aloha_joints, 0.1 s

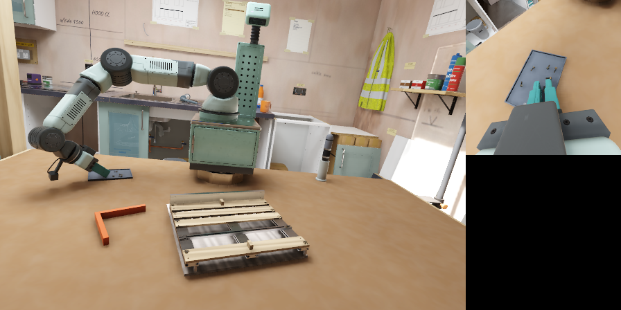R joints 83 84 36 72 -51 93 -173, 123 -424 783, -60 48 -64, 63 78 0, 11. Camera 1062 -43 1160, -96 8 -27, 5 99 11
[1.455, 1.462, 0.631, 1.258, -0.886, 1.615, -3.017, 0.12]

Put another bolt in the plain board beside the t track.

[1.454, 1.465, 0.630, 1.256, -0.887, 1.614, -3.017, 0.12]
